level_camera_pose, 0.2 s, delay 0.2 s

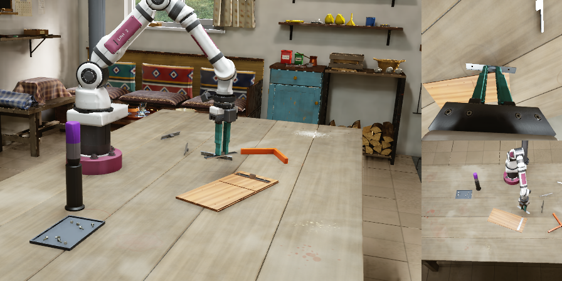R 52 406 1477, 0 100 1, 79 -1 61, 17. Camera 1242, 1 25 97, 100 -4 0
R513602619500600501579499561017

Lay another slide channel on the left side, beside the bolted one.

R519602605500600500600500495000
